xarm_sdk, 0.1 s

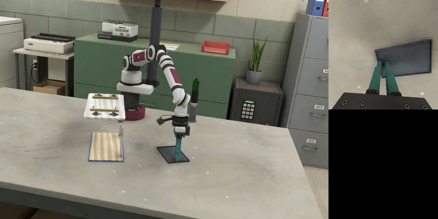R 443 333 17, 9 5 -99, -97 -23 -10, 11. Camera 1778 473 669, -94 -15 -32, -19 98 9
arm.set_servo_cartesian([443.1, 333.4, 17.0, -174.1, 1.5, -76.5])
arm.set_gripper_position(116)

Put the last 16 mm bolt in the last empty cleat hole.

arm.set_servo_cartesian([443.1, 333.3, 16.2, -174.1, 1.5, -76.7])
arm.set_gripper_position(0)
